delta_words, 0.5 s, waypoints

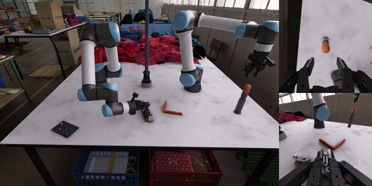R 35 591 824, 83 21 51, 52 0 -85, 11. L 692 392 852, 0 100 0, -97 0 -23, 60. Camera 686, -1 52 85, 100 1 0

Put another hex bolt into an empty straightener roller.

R down 9 away 1 close 3 L right 0
